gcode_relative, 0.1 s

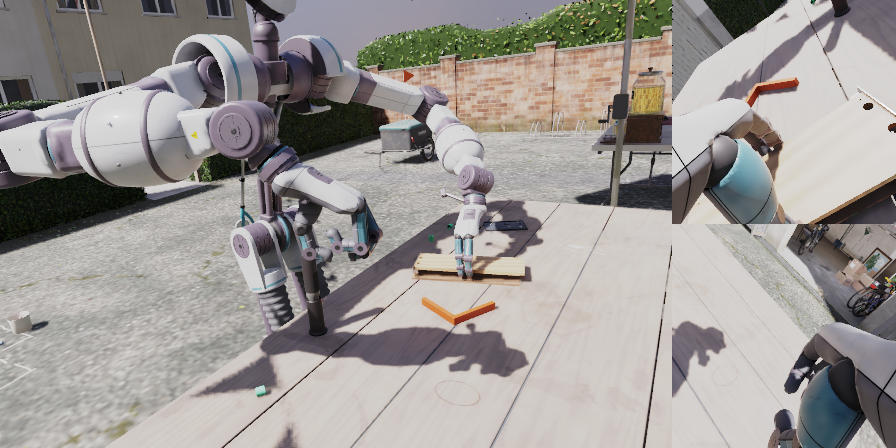R 559 -434 1078, 0 0 -100, 91 42 0, 11, tips 24 36 134, 26 81 135, 8 55 93. L 490 237 798, 1 1 -100, -27 96 0, 97, tips 23 0 153, 30 -117 155, 6 -119 155. Base. Camera 975 -937 1352, -61 73 -31, 79 61 -11

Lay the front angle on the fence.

T1 G91 G1 X0.0 Y0.0 Z0.0 A0.0 B0.0 C0.0 S10.8
T2 G91 G1 X-0.3 Y0.1 Z-0.5 A-0.1 B0.2 C-0.2 S82.3
